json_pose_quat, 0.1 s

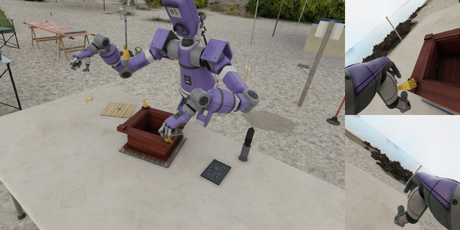R 579 -373 321, 34 -3 -94, 94 -9 34, 24, tips 17 20 106, 17 74 107, 6 43 74, -10 40 66. L 547 264 176, 4 -2 -100, -88 47 -5, 25, tips 16 -19 107, 17 -74 108, 6 -44 74, -10 -40 66. Base. Camera 1232 751 763, -71 -51 -49, -61 79 7
{"right": {"position": [0.579, -0.373, 0.321], "rotation": [0.127, 0.728, 0.664, 0.115], "gripper": 0.024, "thumb": [0.017, 0.020, 0.106], "index": [0.017, 0.074, 0.107], "middle": [0.006, 0.043, 0.074], "ring": [-0.010, 0.040, 0.066]}, "left": {"position": [0.547, 0.264, 0.176], "rotation": [0.012, -0.516, 0.856, -0.021], "gripper": 0.025, "thumb": [0.016, -0.019, 0.107], "index": [0.017, -0.074, 0.108], "middle": [0.006, -0.044, 0.074], "ring": [-0.010, -0.040, 0.066]}, "base": [0.000, 0.000, 0.000]}

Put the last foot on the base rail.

{"right": {"thumb": [0.016, 0.020, 0.106]}, "left": {"position": [0.544, 0.270, 0.187], "rotation": [0.010, -0.516, 0.856, -0.020], "gripper": 0.024, "index": [0.017, -0.073, 0.107], "ring": [-0.010, -0.040, 0.065]}}
